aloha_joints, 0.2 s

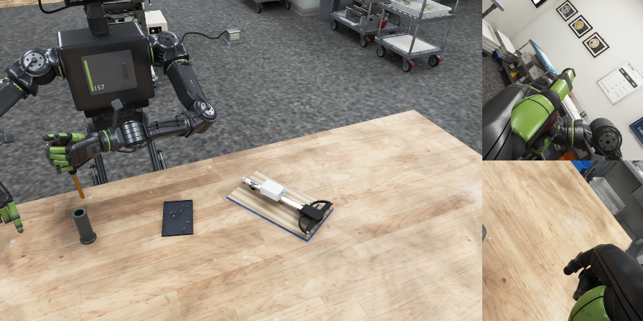R joints 47 53 -24 94 68 -81 -5, 541 -341 170, 0 0 -100, 91 42 0, 57, tips 15 -2 125, 15 96 126, 6 43 74, -10 41 66, -22 39 59. L joints 63 8 -61 83 110 -19 42, 486 -216 339, -42 -90 9, -91 42 -4, 0, tips 66 -95 80, 22 -47 83, 5 -41 78, -11 -40 77, -30 -55 80. Torso joints 361. Base. Camera 1400 -60 907, -72 31 -62, 38 92 1
[1.094, 0.139, -1.065, 1.445, 1.927, -0.340, 0.738, 0.00, 0.066, -0.095, 0.080, 0.022, -0.047, 0.083, 0.005, -0.041, 0.078, -0.011, -0.040, 0.077, -0.030, -0.055, 0.080, 0.819, 0.926, -0.419, 1.633, 1.184, -1.416, -0.090, 0.60, 0.015, -0.002, 0.125, 0.015, 0.096, 0.126, 0.006, 0.043, 0.074, -0.010, 0.041, 0.066, -0.022, 0.039, 0.059, 0.361, 0.000, 0.000, 0.000]

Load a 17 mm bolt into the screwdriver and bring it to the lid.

[1.099, 0.141, -1.069, 1.445, 1.925, -0.340, 0.742, 0.00, 0.065, -0.095, 0.080, 0.022, -0.046, 0.080, 0.005, -0.040, 0.074, -0.011, -0.040, 0.075, -0.030, -0.054, 0.079, 0.819, 0.927, -0.419, 1.633, 1.184, -1.416, -0.090, 0.60, 0.015, -0.002, 0.125, 0.015, 0.096, 0.126, 0.006, 0.044, 0.074, -0.010, 0.041, 0.066, -0.022, 0.039, 0.059, 0.361, 0.000, 0.000, 0.000]
